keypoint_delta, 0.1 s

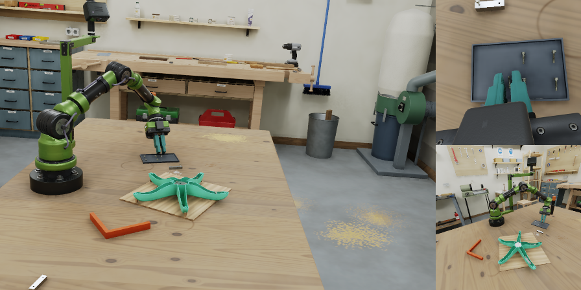R -195 596 1769, 26 79 -56, -91 0 -42, 12. Camera 626, 2 30 95, 100 -7 0

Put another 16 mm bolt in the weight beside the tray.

R500506500
